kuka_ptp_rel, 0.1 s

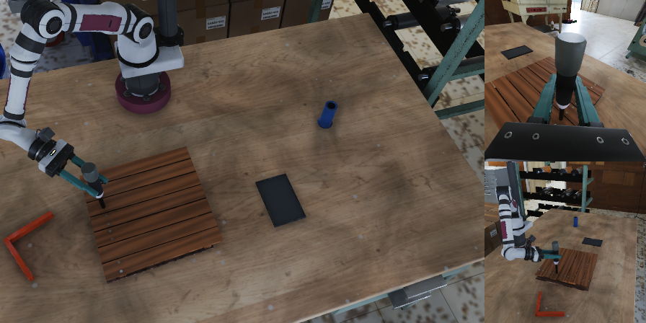R joints 57 48 101 43 96 2, 393 -186 169, 69 66 -31, 69 -73 -1, 29. Camera 1003 -117 1210, -47 24 -85, 32 94 8

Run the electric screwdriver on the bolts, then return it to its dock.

PTP_REL {A1 -0.01, A2 -0.18, A3 0.06, A4 -0.03, A5 0.04, A6 0.10}
GRIP(0.4)
